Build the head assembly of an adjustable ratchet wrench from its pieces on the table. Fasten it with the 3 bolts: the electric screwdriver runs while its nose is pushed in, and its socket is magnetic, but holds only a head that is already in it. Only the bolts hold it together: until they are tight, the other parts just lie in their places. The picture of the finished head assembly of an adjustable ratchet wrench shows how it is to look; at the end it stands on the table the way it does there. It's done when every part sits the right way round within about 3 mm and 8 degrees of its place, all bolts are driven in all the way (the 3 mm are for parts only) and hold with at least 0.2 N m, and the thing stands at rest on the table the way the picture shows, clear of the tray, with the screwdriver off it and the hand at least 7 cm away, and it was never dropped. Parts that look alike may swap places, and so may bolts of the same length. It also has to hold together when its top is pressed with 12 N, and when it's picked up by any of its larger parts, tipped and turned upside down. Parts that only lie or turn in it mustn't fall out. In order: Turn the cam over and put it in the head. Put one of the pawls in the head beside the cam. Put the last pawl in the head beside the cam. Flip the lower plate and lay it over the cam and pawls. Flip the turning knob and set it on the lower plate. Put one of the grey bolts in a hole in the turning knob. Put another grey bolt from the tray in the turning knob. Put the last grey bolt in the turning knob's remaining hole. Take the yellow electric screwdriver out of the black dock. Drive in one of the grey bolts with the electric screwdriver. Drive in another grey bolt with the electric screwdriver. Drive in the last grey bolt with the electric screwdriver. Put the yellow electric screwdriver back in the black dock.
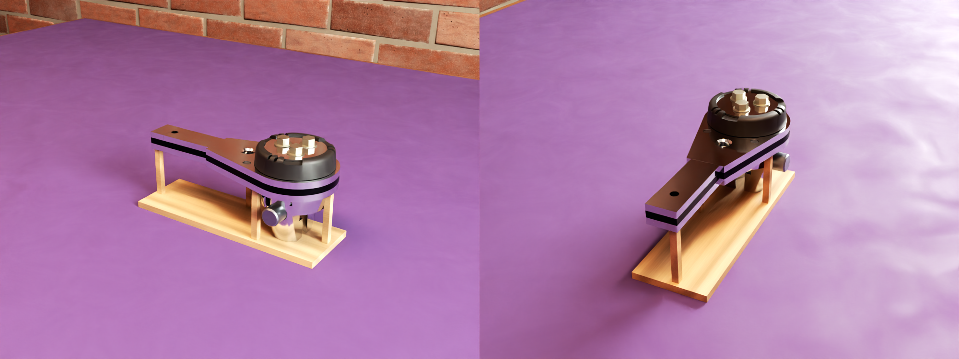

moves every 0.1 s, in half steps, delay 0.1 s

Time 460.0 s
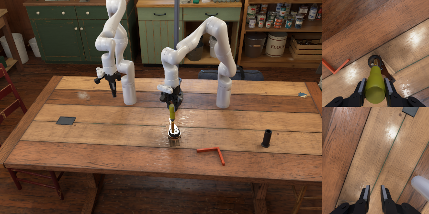C538 R422759618501600501472500596020e429652692 L506762585500600499419501559034e566666633

hold
hold
hold
hold
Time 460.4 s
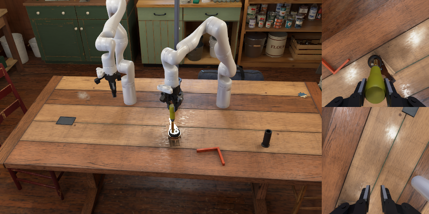C538 R422759618501600501472500596020e429652692 L506762585500600499419501558034e566666633

L500510500500502500500
hold
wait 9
L501506501
L501500501
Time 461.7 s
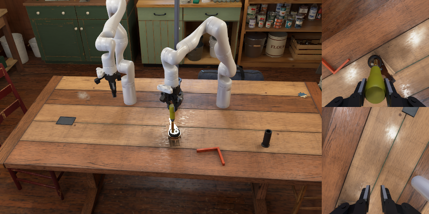C538 R422759618501600501472500596020e429652692 L506761585500600499419501559034e566666633

L501488501
L500480500
L503470503
L503468506
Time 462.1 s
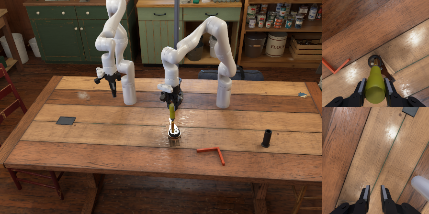C538 R422759618501600501472500596020e429652692 L506759585500600499419501559034e567665634

L506484514
L509494520
L507496518
L506498511
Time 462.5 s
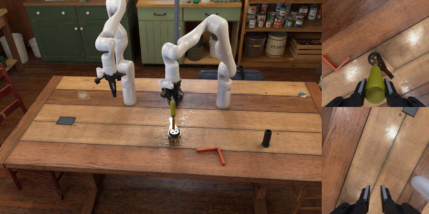C538 R422759618501600501472500596020e429652692 L507756588500600499419501559034e569663637

L504500507
hold
L501496501
hold
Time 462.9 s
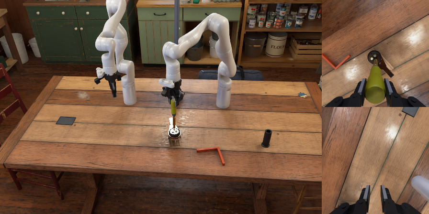C538 R422759618501600501472500596020e429652692 L508756589500600499419501559034e569663637

hold
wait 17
L500500500
L500502500
L500504500
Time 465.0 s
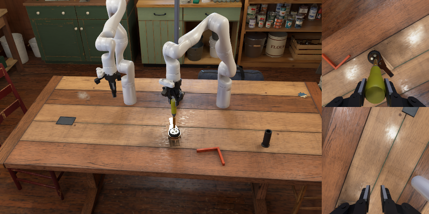C538 R422759618501600501472500596020e429652692 L508756589500600499419501559034e569663637

L500506500
L499508501
L499508501
L500506500
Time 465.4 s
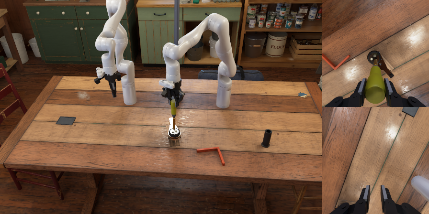C538 R422759618501600501472500596020e429652692 L508758589500600499419501559034e569663637

L500506500
L500506500
L500506500
L500504500
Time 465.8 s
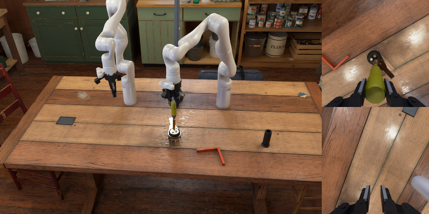C538 R422759618501600501472500596020e429652692 L508759589500600499419501559034e569663637

L500508500
L500510500
L500512500
L500512500
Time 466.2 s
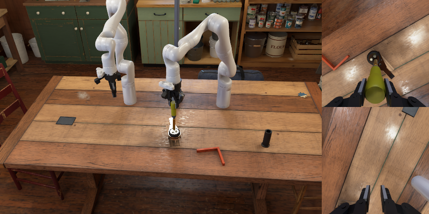C538 R422759618501600501472500596020e429652692 L508760589500600499419501559034e569663637

L500514500
hold
L501512499
L501514499
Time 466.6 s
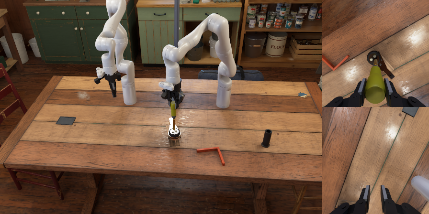C538 R422759618501600501472500596020e429652692 L508760589500600499419501559034e569664637

hold
L500514500
L500514500
L500516500
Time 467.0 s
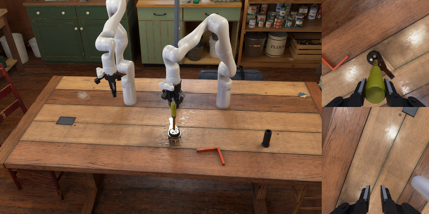C538 R422759618501600501472500596020e429652692 L508760589500600499419501559034e569664636

hold
hold
L501516501
hold
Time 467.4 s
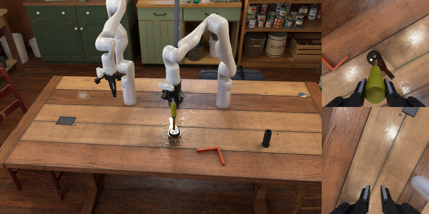C538 R422759618501600501472500596020e429652692 L508761589500600499419501559034e568664636

L501516501
hold
hold
hold
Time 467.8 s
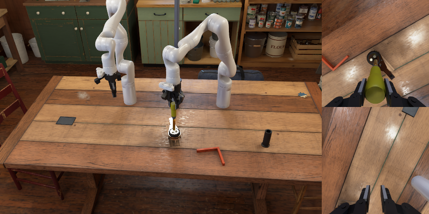C538 R422759618501600501472500596020e429652692 L508761589500600499419501559034e569664636

hold
hold
hold
hold
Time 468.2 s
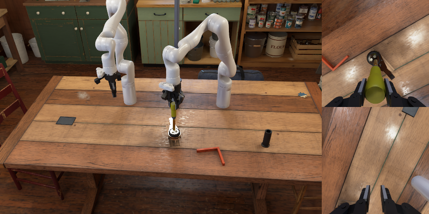C538 R422759618501600501472500596020e429652692 L508761589500600499419501559034e569664636

hold
hold
hold
hold
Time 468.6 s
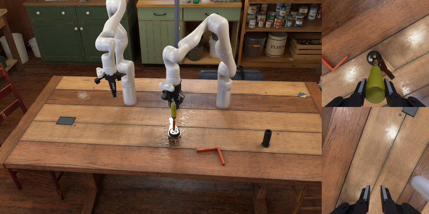C538 R422759618501600501472500596020e429652692 L508762589500600499419501559034e569664637

hold
L500512500
hold
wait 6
L500506500
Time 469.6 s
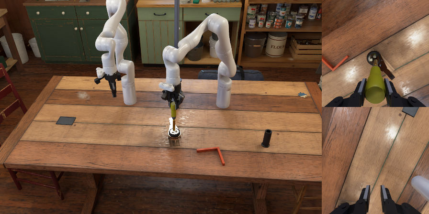C538 R422759618501600501472500596020e429652692 L508762589500600499419501559034e569664636

L500500500
L501488499
L501480499
L503470497
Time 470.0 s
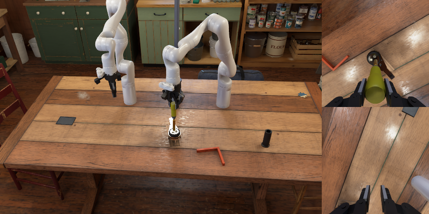C538 R422759618501600501472500596020e429652692 L508760589500600499419500559034e569663637

L506470494
L512486487
L514496480
L511498483
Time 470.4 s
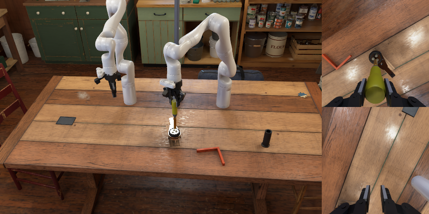C538 R422759618501600501472500596020e429652692 L510756586500600499419501559034e570663637

L506500491
L503498494
hold
hold
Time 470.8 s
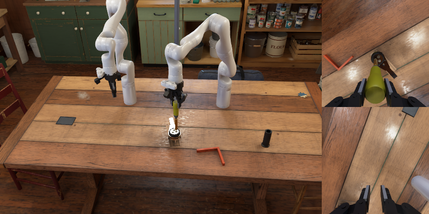C538 R422759618501600501472500596020e429652692 L511756585500600499419501559034e570663636

hold
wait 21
L500502500
L501506501
L501508501
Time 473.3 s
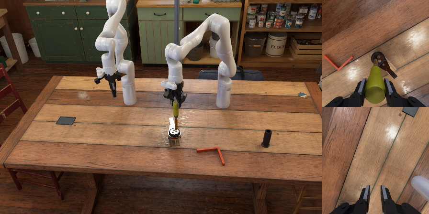C538 R422759618501600501472500596020e429652692 L511757585500600499419501559034e570663636

L501508499
L501506499
L501506499
L500508500
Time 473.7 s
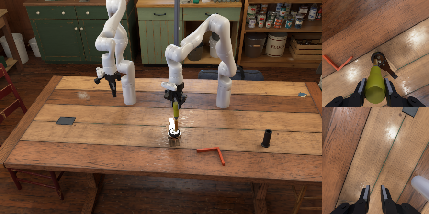C538 R422759618501600501472500596020e429652692 L511758585500600499419500559034e570664636

L500512500
L500514500
L500514500
L501516501
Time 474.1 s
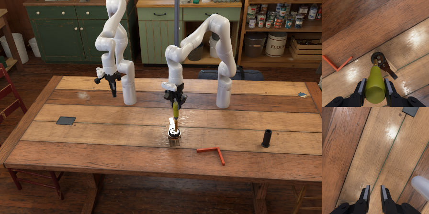C538 R422759618501600501472500596020e429652692 L511760585500600499419500559034e570664635

L500508500
L500512500
L500512500
L500514500
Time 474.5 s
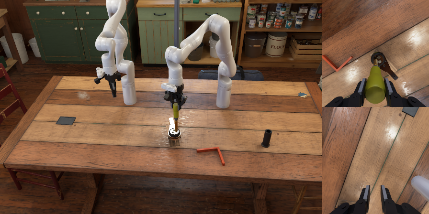C538 R422759618501600501472500596020e429652692 L511760585500600499419501559034e570664635

hold
hold
L500512500
L501514501
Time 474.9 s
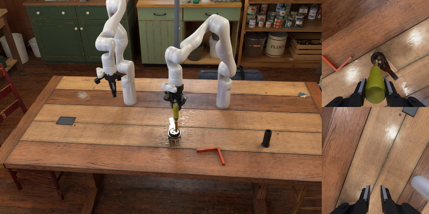C538 R422759618501600501472500596020e429652692 L511760585500600499419501559034e570664635

hold
L503512500
L501514499
hold
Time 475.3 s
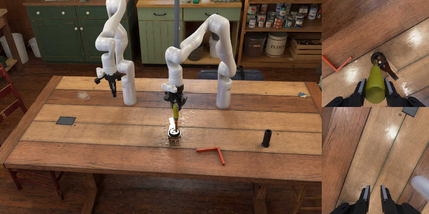C538 R422759618501600501472500596020e429652692 L511761585500600499419500559034e570664635

L500514500
hold
L500514500
L501514501
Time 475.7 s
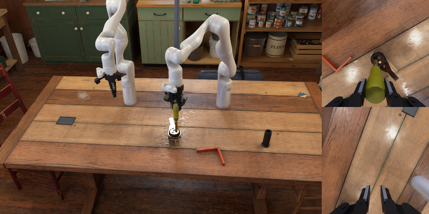C538 R422759618501600501472500596020e429652692 L511761585500600499419501559034e570664635

L501514501
hold
hold
hold
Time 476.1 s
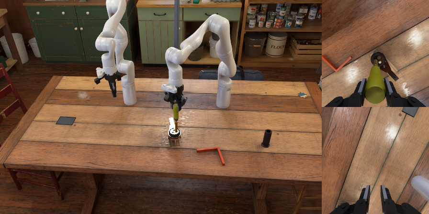C538 R422759618501600501472500596020e429652692 L511762585500600499419501559034e570664635

hold
hold
hold
hold
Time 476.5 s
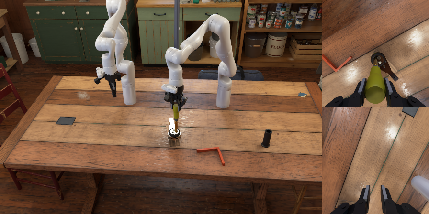C538 R422759618501600501472500596020e429652692 L511762585500600499419501559034e570664635

hold
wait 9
L501508499
L501502499
L501492499
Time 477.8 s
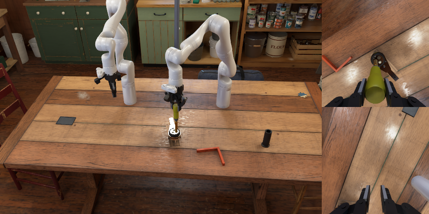C538 R422759618501600501472500596020e429652692 L511761585500600499419500559034e570664635

L503478500
L511468500500498500500
L524456498500494500500
L542466496500490500500
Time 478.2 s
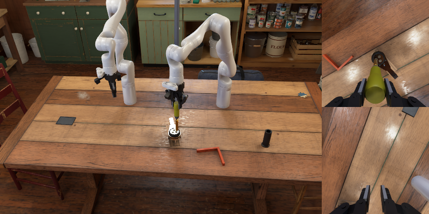C538 R422759618501600501472500596020e429652692 L513756585500600499418500557034e572663637

L564476495500486500500
L579484493500482500500
L593490490500478500500
L602492490500476500500
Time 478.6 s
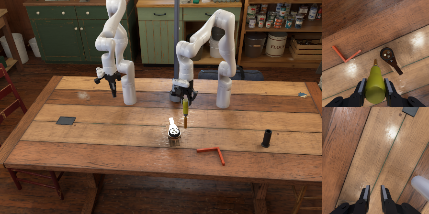C538 R422759618501600501472500596020e429652692 L532752583500600499410500544034e581658643

L603492491500476500500
L599494493501478499500
L593496493501480499500
L595496491501478499500
